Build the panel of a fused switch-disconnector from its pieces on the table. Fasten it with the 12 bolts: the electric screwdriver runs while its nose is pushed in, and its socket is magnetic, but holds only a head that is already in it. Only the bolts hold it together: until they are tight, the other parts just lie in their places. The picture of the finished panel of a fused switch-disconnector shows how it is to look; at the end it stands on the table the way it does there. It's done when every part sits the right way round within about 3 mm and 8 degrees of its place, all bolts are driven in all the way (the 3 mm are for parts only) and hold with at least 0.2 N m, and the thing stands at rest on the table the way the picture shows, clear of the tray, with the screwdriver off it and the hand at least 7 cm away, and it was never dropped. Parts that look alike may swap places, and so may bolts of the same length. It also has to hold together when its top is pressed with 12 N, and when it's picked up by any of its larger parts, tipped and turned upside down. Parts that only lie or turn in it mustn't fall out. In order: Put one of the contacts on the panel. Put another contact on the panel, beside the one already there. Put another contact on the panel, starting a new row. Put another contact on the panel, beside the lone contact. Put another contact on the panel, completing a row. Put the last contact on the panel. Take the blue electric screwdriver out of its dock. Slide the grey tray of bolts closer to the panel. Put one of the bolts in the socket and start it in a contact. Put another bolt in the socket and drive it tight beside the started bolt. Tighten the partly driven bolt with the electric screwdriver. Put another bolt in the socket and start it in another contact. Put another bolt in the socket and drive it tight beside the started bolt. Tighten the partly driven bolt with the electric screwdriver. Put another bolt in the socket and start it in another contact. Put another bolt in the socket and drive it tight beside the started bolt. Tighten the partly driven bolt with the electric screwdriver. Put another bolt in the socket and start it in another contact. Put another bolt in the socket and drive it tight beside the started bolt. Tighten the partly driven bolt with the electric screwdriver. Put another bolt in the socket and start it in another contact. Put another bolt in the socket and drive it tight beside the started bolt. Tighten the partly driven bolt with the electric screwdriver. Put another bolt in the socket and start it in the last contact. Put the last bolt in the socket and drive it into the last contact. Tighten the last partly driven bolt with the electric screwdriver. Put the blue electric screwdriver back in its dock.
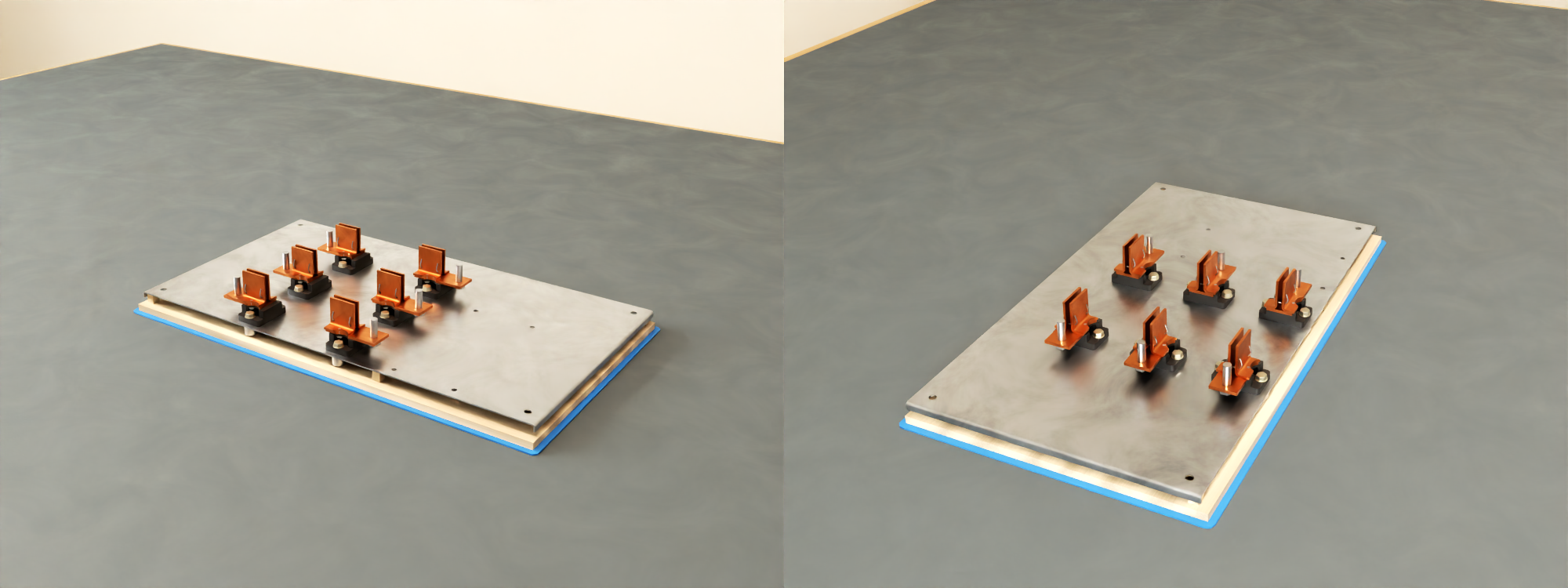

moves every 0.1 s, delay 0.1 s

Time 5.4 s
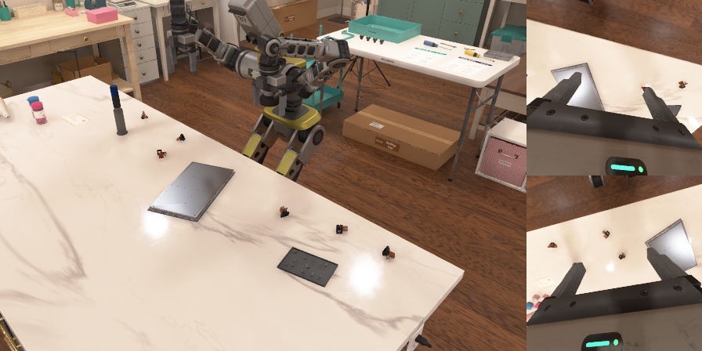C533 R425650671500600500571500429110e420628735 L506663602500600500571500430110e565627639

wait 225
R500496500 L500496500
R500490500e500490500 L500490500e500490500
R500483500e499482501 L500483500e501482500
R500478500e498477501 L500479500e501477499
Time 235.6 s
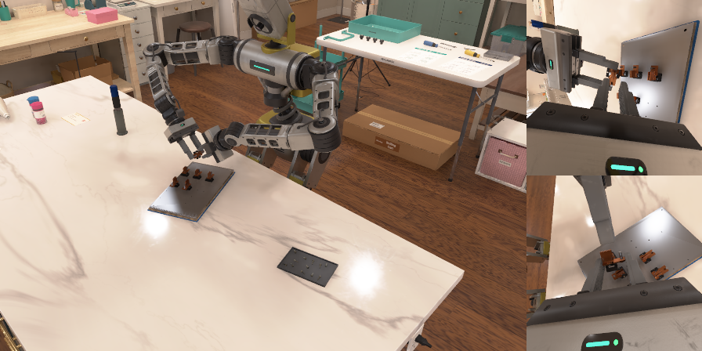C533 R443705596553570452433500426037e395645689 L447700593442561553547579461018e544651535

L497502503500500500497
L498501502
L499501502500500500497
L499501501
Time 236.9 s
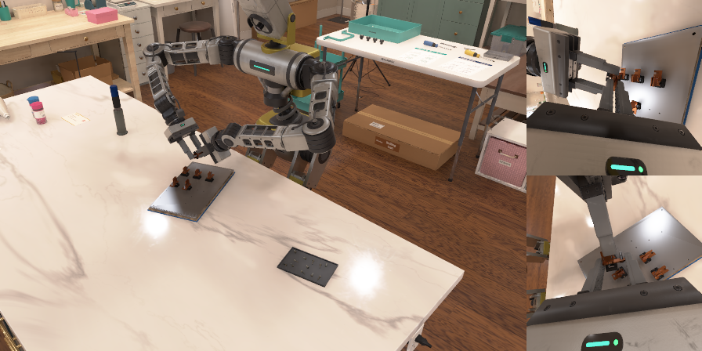C533 R443705596553569452433500426037e395645689 L445701595441561553548579462006e541652535

hold
L500500500500500500497
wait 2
L500500500500500500507
hold
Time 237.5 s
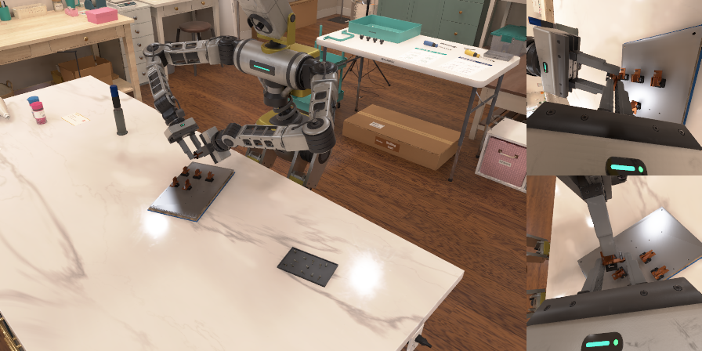C533 R443705596553569452433500426037e395645689 L445701595441561553548579462005e541652535

hold
hold
R500500500500500500518
hold
hold
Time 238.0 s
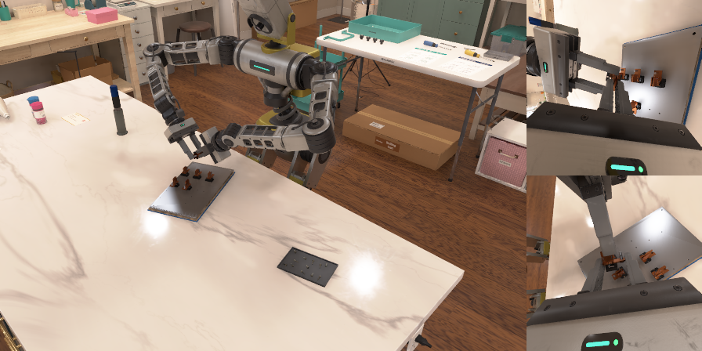C533 R443705596553569452433500426051e395645689 L445702595441561553548579462005e541652535

hold
hold
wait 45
R498497501 L502498499
R494492505 L506494496
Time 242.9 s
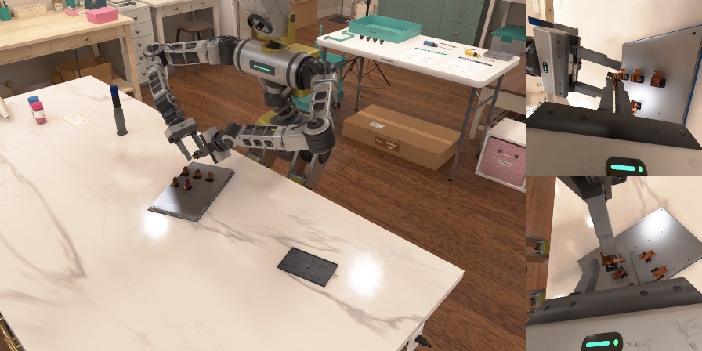C533 R443705596553569452433500426055e395645689 L445702595441561553548579462005e541652535

R488485511500499501500 L507495489497498495500
R480478519500498502500 L504502480491494485500
R472476527501497504509 L500510474485490476500
R466481532503494506500e507487529 L496515471481488470500e456464508
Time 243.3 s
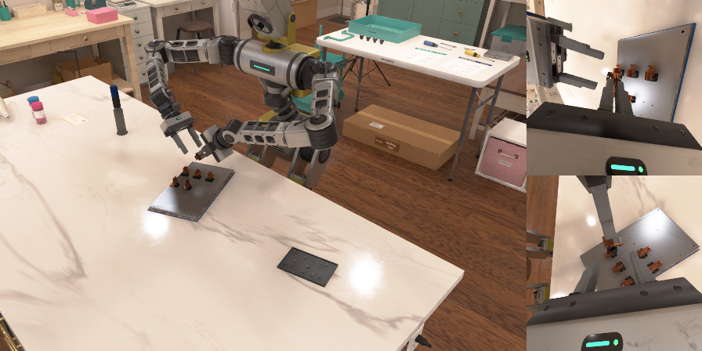C533 R437699600553570452434499425055e396642696 L447701590446570547557572460005e541647535

R465486536504492508500 L495519470479487468500
R464488539504491509500 L495521471478487467500
R464489540504491509500 L496524476480488471500
R463490539504490509500 L497526483485491479500
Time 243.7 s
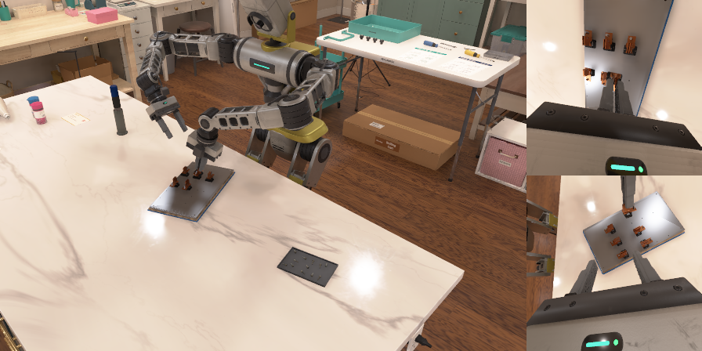C533 R422691615549578461442495419064e399638709 L446708578480597515588525459005e520635540

R463490537504490509500 L499527489492495488500
R463489536504491509500 L500521494497498495500
R464488536504491509500 L500512498
R463487536504491510500
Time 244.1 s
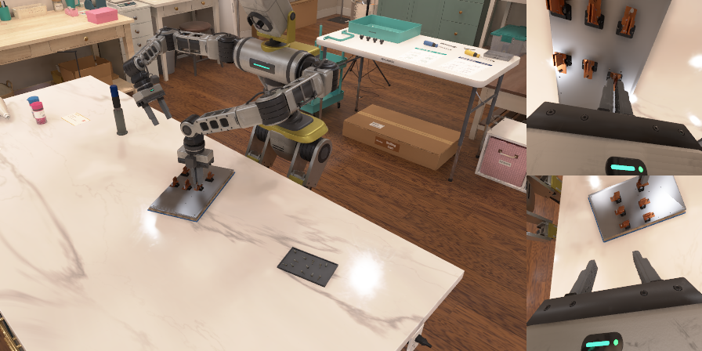C533 R406687631543586471454492411064e403636717 L445719572500600501594500466005e507637547

R462488537504491510500
R462488538504491510500
R462488539504491509500
R462487540504491509500
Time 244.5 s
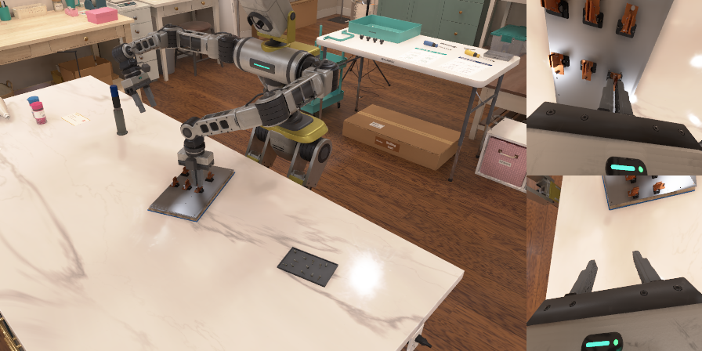C533 R390681647533592480468491406064e406635722 L445720572500600501594500466005e507638548

R461487540504491510500 L500500500
R461488539504491510500
R460488538504491510500
R459487537504491510500
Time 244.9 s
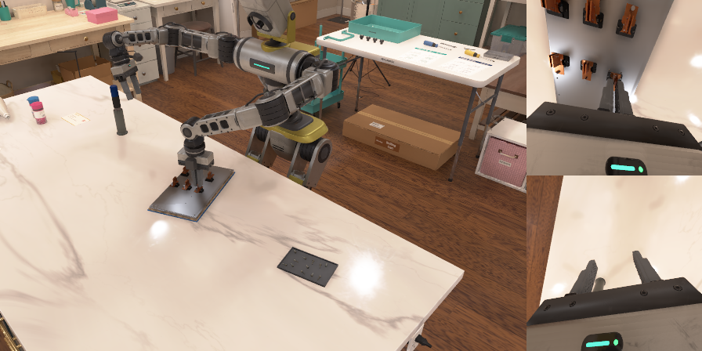C533 R374675664523597488482492402064e408634725 L445720572500600501594500466005e507638548

R459487537505491510500
R460489537505491510500
R462490536504491509500
R465490531503492509500
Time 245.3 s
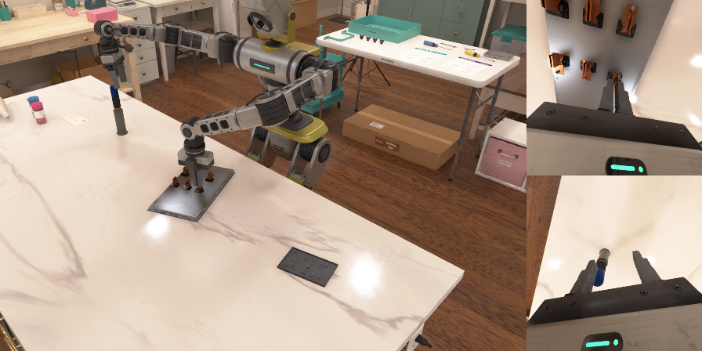C533 R356670680510599496496496400064e407634724 L445720572500600501594500466005e507638548

R473494522503494507500
R484502512502496505500
R493506505
R498504503501500501500
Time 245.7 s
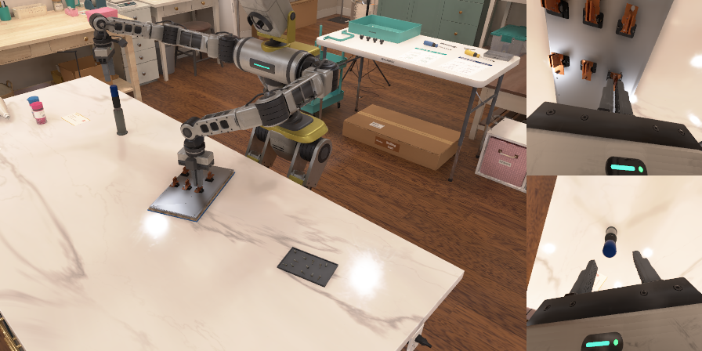C533 R345668690501600499505499400064e406633722 L445720572500600501594500466005e507638548

hold
hold
hold
hold
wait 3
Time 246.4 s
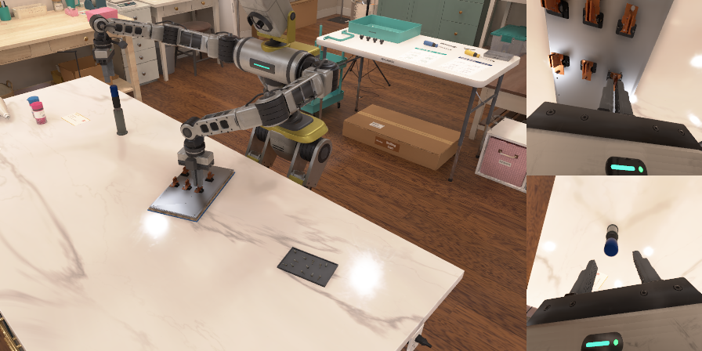C533 R345669690500600500505500400064e406633723 L445720572500600501594500466005e507638548

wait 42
R500501500500500500492
R502508501 L501501502499500500500
R504517503500500500494 L501503504
R504526503 L502503505499500499500
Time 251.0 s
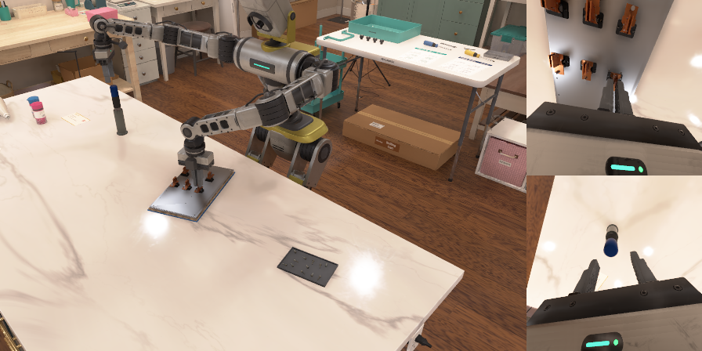C533 R345670690500600500505500400056e407634723 L445720572500600500594500466005e507638548

R503532502500500500496 L502503505499500499500
R501534500 L501502503
R499534501500500500496 L500502501
R499530501 L499502500
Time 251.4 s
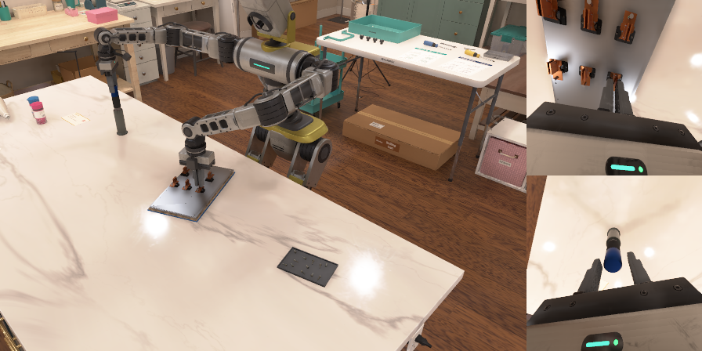C533 R346683691500600500505500400046e409635726 L446721574501600499594499466005e506638548

R499525501 L500502500
R500518500 L500503500
R500512500500500500495 L500503500500500500514
R500507500 L499503500500500500508
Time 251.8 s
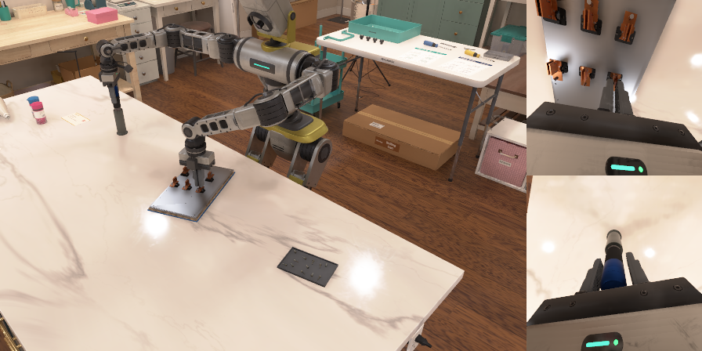C533 R346694691500600500505500400042e409636726 L446721574501600499594499466005e506638549

R499504500
hold
R500500500
R500500500500500500463 L501500500500500500511
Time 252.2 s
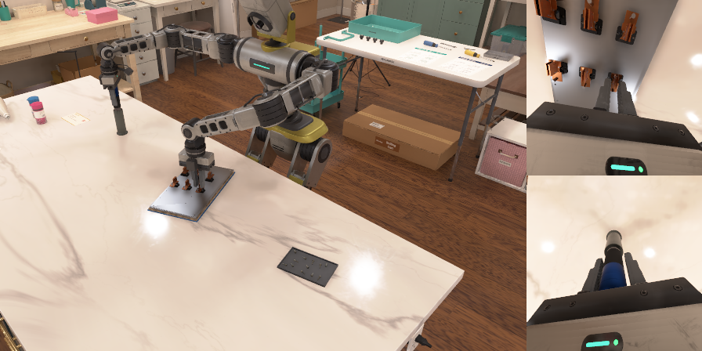C533 R346696692500600500505500400037e409636726 L445722574501600499594499466013e506639549

hold
hold
hold
hold
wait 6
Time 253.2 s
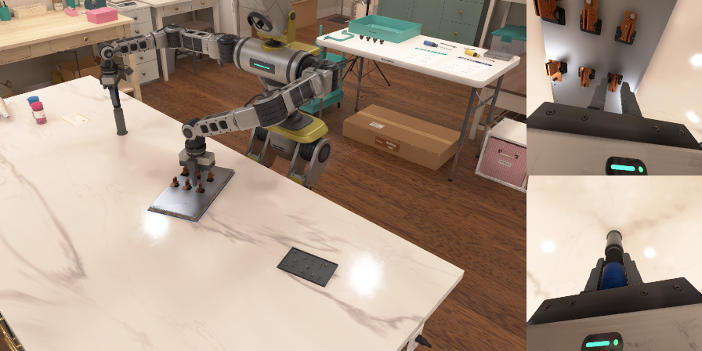C533 R346696692500600500505500400031e409636726 L446722574501600499594499466024e506639549

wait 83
L500496499
L500490499
L508487491500492500500
L520488479499482501514
L530492470499474502500
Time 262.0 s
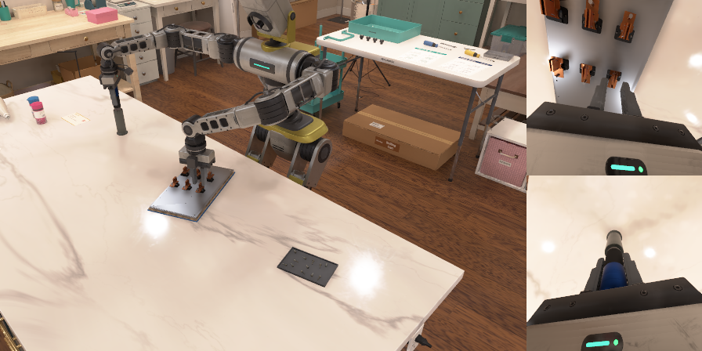C533 R346696692500600500505500400031e409636726 L447719573501600499595499470024e508637547

L535496466499469503514
L538499463500467503500
L538501461500466503514
L538501460500466502500e545495486
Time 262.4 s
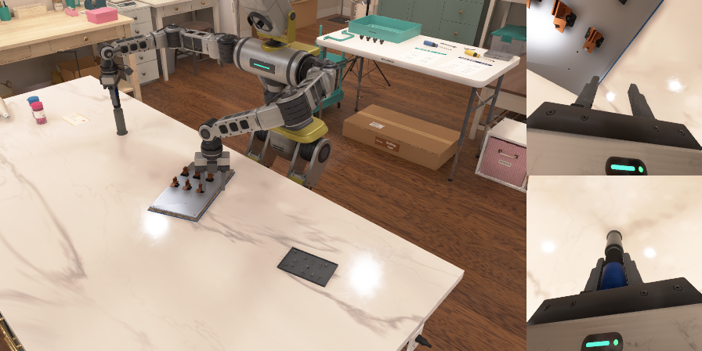C533 R346696692500600500505500400031e409636726 L462716559498600497599503513053e525633538

Re501500501 L536501460500467502515
L535500460500467503500
L535500461500467503514e542498496
L535499461500467503500
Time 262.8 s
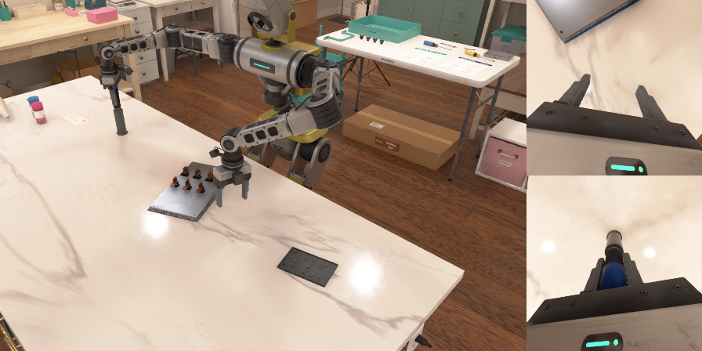C533 R346696692500600500505500400031e409636726 L478717542495600495580506559081e545632533

L536501461500466503514
L537502461501466503500
L536501462501467504500
L536499463501467504500
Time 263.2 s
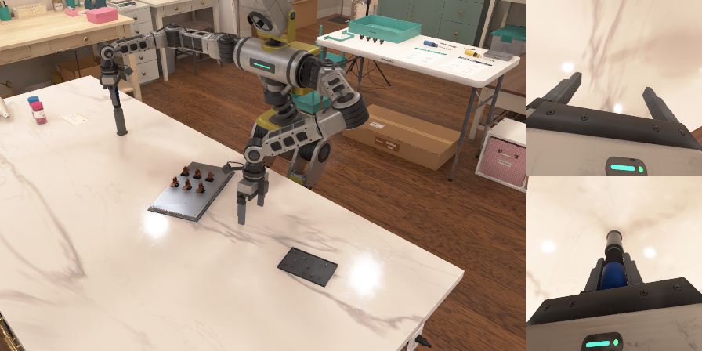C533 R346696692500600500505500400031e409636726 L493717526493600493541509591109e563632534

L536498462501467504500
L537499461502467504500
L539500460502467504500e525501509
L539501460502467505500
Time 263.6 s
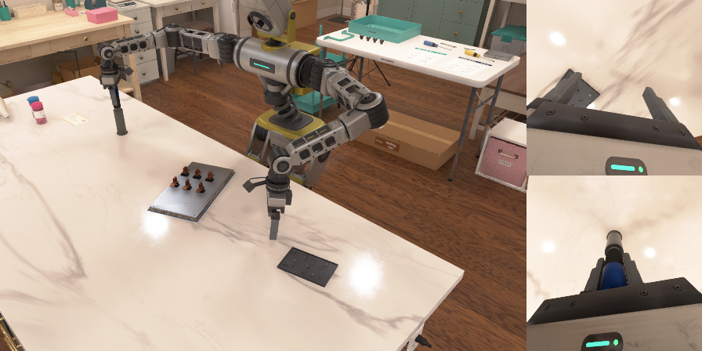C533 R346696692500600500505500400031e409636726 L510716509490599491492508599109e577634538

L537502460501468505500
L534503463501470504500
L530501467502473504500
L523500476501479503500
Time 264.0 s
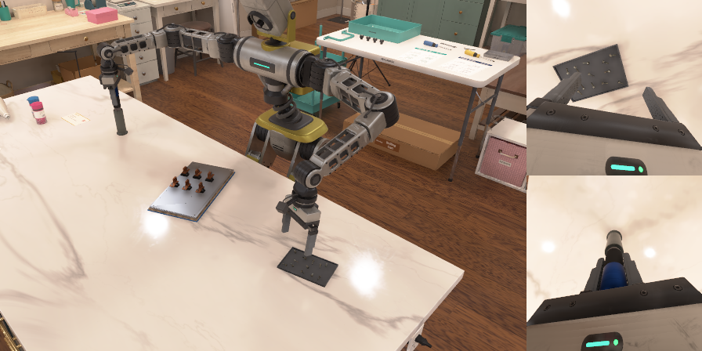C533 R346696692500600500505500400031e409636726 L526717493488599489447503584109e584635541

L514499485500487502500
L506500493500494501500
L503500497500498500500
hold
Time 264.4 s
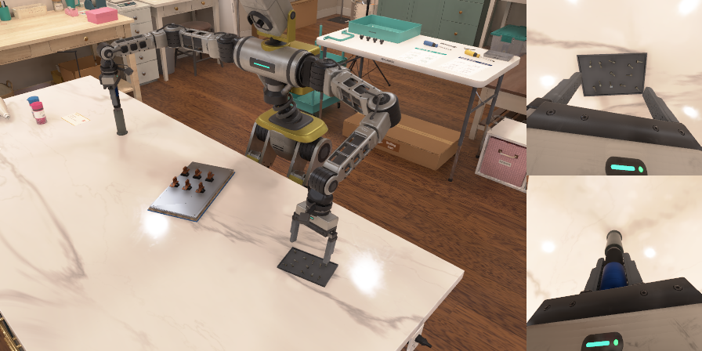C533 R346696692500600500505500400031e409636726 L533717486487598487429500571109e586636542

hold
hold
hold
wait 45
L499501500500509498500
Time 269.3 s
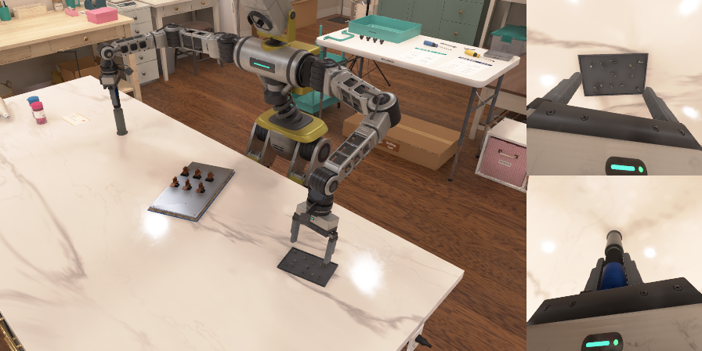C533 R346696692500600500505500400031e409636726 L533717486487598487429500570109e586636542

L499501500500520496500
L499501500500529495500
L498500500500534494500e489497495
Re501502501 L498500499500537494500
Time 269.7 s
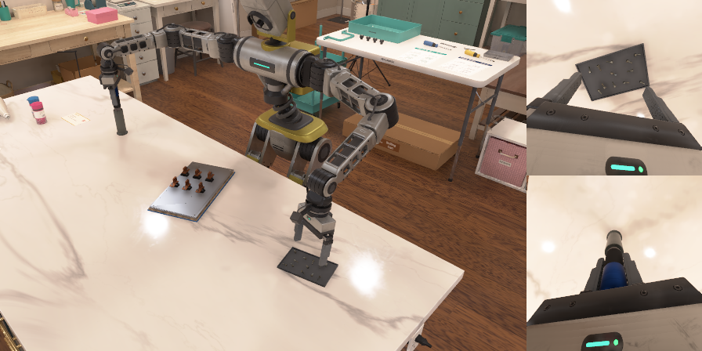C533 R346696692500600500505500400031e409636726 L533717486490599491455503589109e584636541

L499501499500538494500e489499495
Re501504501 L501501500501538494500
L499499499501538495500
L501502500502536495500e489500496
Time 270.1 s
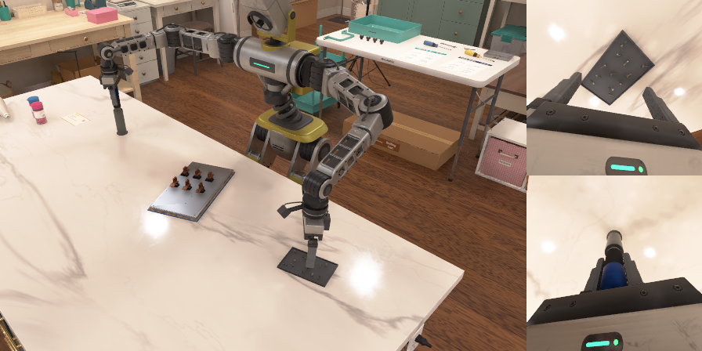C533 R346696692500600500505500400031e409636726 L533717485495600496510504599109e580636539

Re501499501 L500502500502532496500
L499505500501523497500
L500508499501512498500
L499506498500505499500
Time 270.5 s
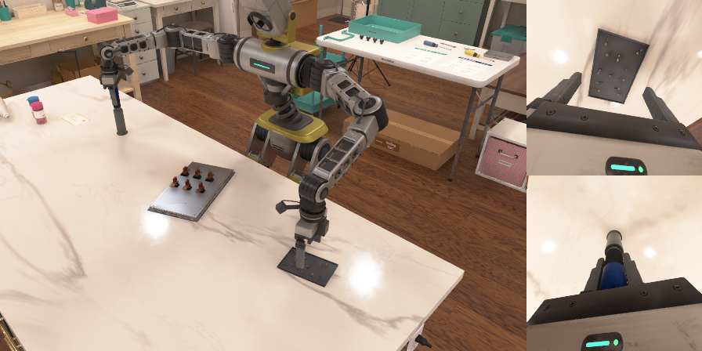C533 R346696692500600500505500400031e409636726 L532719485500600500549500587109e576637537

L500503499500501500500
hold
hold
L500500500
hold
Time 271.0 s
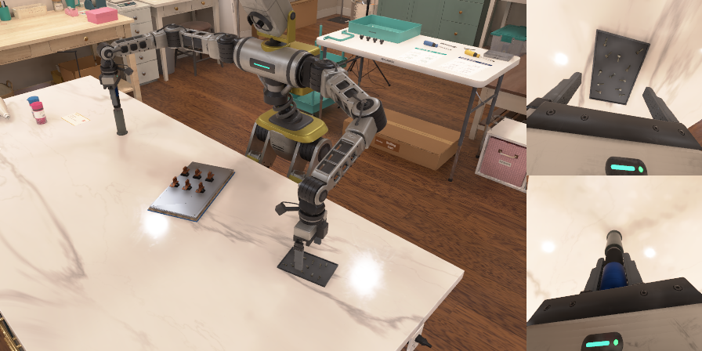C533 R346696692500600500505500400031e409636726 L532720485500600500551500586109e575638537

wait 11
L500503500
L500511500
L500519500
L500522500
L500520500e491506498
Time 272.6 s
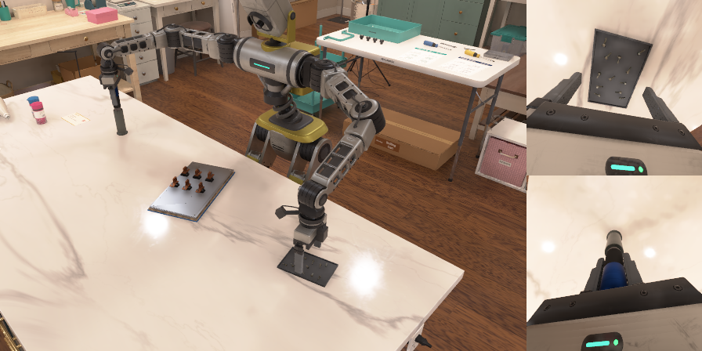C533 R346696692500600500505500400031e409636726 L532724485500600500551500586109e573639537

Re501500501 L501516500
L501511500
L501506500
L500501500500500500492
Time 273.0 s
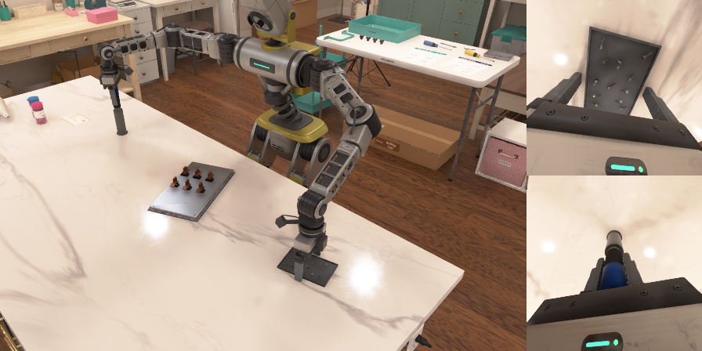C533 R346696692500600500505500400031e409636726 L533731485500600500551500586109e571642536

hold
hold
L500501500500500500489
hold
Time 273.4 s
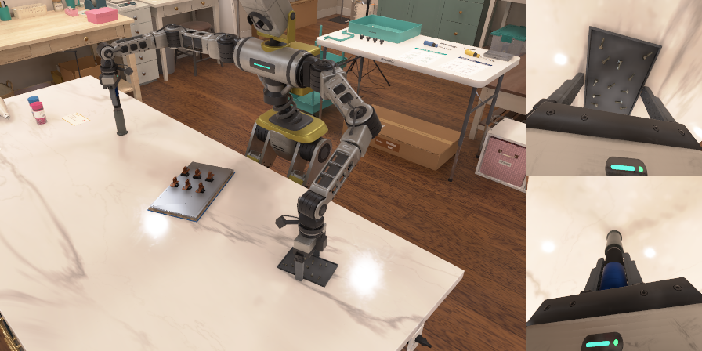C533 R346696692500600500505500400031e409636726 L533731485500600500551500586101e571642536

hold
hold
L500501500500500500494
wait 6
L500499501
L500497502
L500496508
L500496515
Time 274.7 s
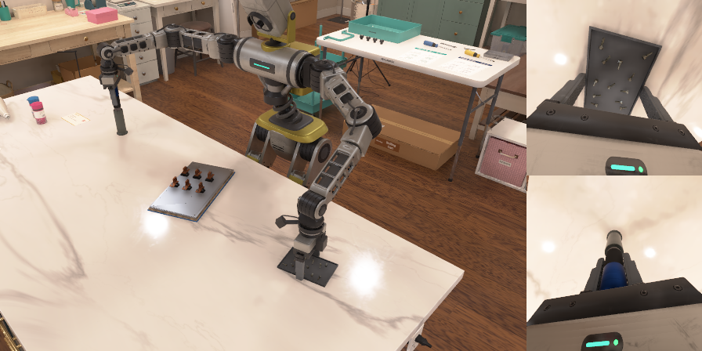C533 R346696692500600501505501400031e409636726 L533731485500600500551500586096e571642536

L500496522e515490504
L501496527
L501497534
L502498538
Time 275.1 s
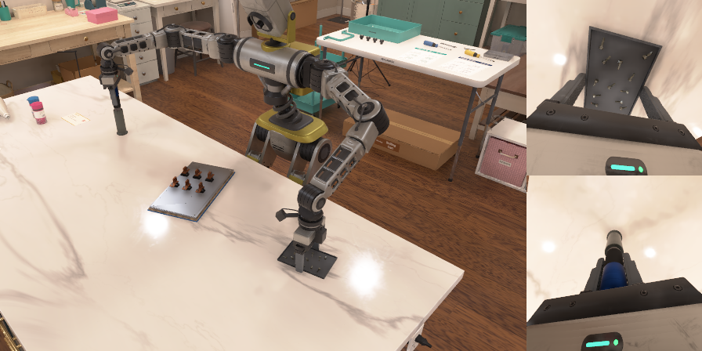C533 R346696692500600501505501400031e409636726 L533731494500600500551500586096e577639538

L501497539
L502497538
L501497536
L501496530
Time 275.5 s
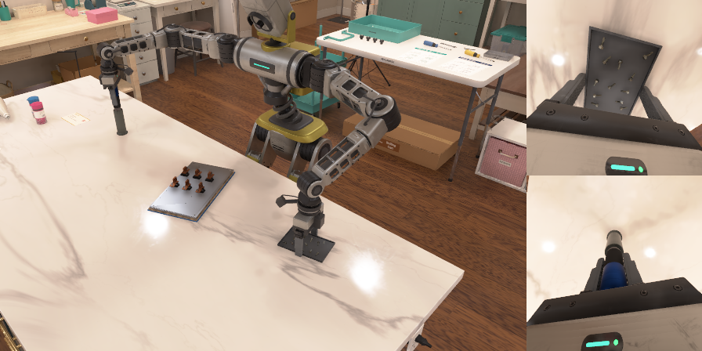C533 R346696692500600501505501400031e409636726 L534731511500600500551500586096e587638542

L500496524
L500497518
L500500510
L500502504
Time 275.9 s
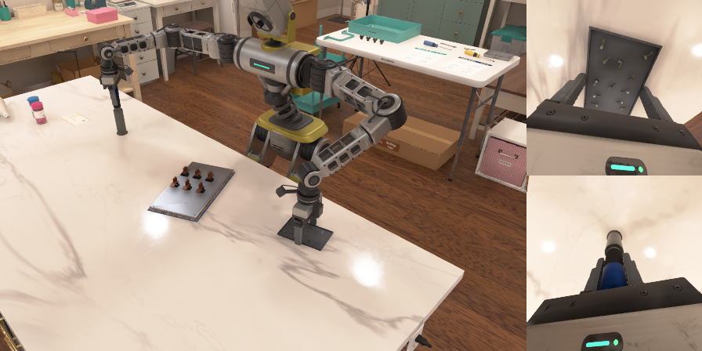C533 R346696692500600501505501400031e409636726 L534731521500600500551500586096e591638545

L500501501
L500501501500500500514
hold
hold
